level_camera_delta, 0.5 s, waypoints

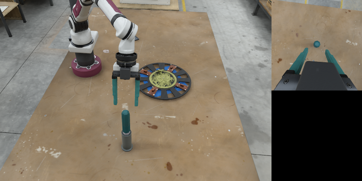R -33 561 530, -3 94 -34, -100 0 8, 62. Camera 1563, 0 69 72, 100 0 0

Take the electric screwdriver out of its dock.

R499595466500465501484
